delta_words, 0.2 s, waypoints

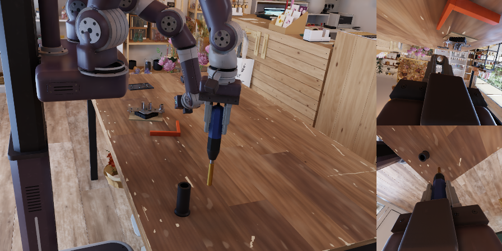R 95 355 805, 0 100 0, 99 0 -15, 33. L 9 527 1401, -22 48 85, -97 -1 -25, 18. Base. Camera 1426, 3 40 91, 100 -7 0

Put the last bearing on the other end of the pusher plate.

R up 1 tipaway 0 close 10 L left 8 down 1 away 7 tipnear 3 cw 1 tipleft 6 close 18
